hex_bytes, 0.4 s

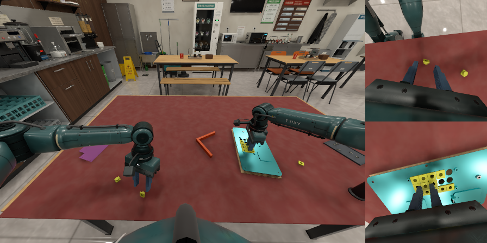R 340 478 410, 8 100 -1, 16 0 99, 19. L -148 457 210, -12 94 -32, -93 1 36, 41. Base. Camera 515, 0 61 79, 100 0 0

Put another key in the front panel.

7FE80281B8088D2800E4D800800800800800800A1B800800800
